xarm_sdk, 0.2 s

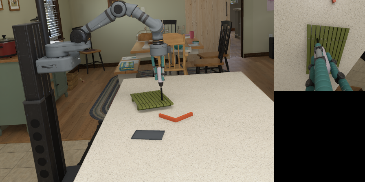R 672 -40 182, 0 0 -100, -45 -89 0, 33. Base. Camera 703 -1901 631, -9 96 -27, 99 7 -8
arm.set_servo_cartesian([672.4, -39.6, 182.3, -179.9, -0.1, -26.9])
arm.set_gripper_position(221)
base.move(0.0, 0.0, 0.0)

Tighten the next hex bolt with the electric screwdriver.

arm.set_servo_cartesian([672.3, -39.6, 177.4, -180.0, 0.0, -26.9])
arm.set_gripper_position(0)
base.move(-0.2, 0.1, 0.0)
